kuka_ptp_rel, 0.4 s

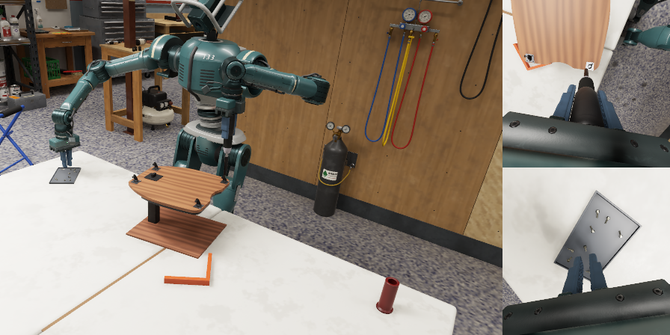R joints 55 59 -84 78 -103 63 -67, 450 -411 49, 0 0 -100, 100 -4 0, 12. L joints 98 76 -83 118 -81 102 -42, 372 339 368, 0 0 -100, -100 -8 0, 35. Torso joints 481. Base. Camera 1405 1003 808, -80 -44 -41, -52 85 10

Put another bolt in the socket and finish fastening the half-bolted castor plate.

L: PTP_REL {A1 -1.97, A2 1.25, A3 -0.88, A4 0.59, A5 -1.81, A6 -2.20, A7 -1.03}
L: GRIP(20.4)
